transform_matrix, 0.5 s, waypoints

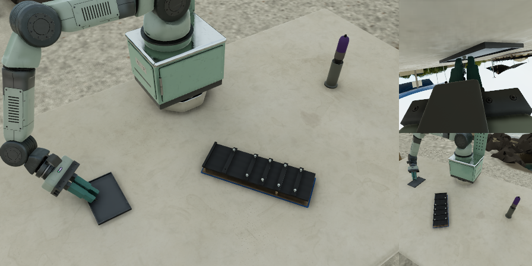R 266 -431 25, 64 53 -55, -64 77 0, 10. Camera 944 -500 898, -59 36 -72, 53 85 -1
matrix: -0.429 -0.635 0.643 0.266 -0.352 0.772 0.528 -0.431 -0.832 0.000 -0.555 0.025; gripper: 0.010

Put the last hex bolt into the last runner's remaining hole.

matrix: -0.429 -0.634 0.643 0.266 -0.352 0.773 0.528 -0.431 -0.832 0.000 -0.555 0.019; gripper: 0.000
